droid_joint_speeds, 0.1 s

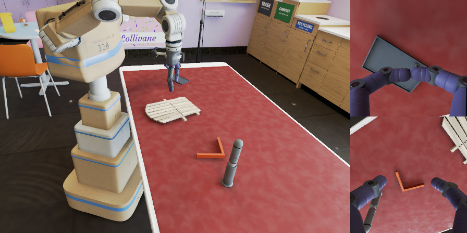R joints 125 11 -127 63 -74 44 49, 497 -214 340, 5 7 -100, 0 100 7, 64, tips 0 -40 146, 0 41 146. L joints 100 74 -124 103 -61 -5 124, 318 491 87, 7 1 -100, -99 -13 -7, 0, tips 0 10 124, 0 -5 122. Torso joints 526. Base. Camera 697 -1060 758, -18 81 -56, 97 25 6

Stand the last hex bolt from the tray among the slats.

[0.00, 0.00, 0.00, 0.01, 0.00, 0.00, 0.00, 0.49, 0.000, 0.000, 0.000, 0.000, 0.000, 0.000, -0.50, -0.09, 0.07, -0.59, 0.30, 0.21, 0.99, 0.92, 0.000, 0.038, 0.020, 0.000, -0.054, 0.027, 0.000, 0.000, 0.000, 0.00]
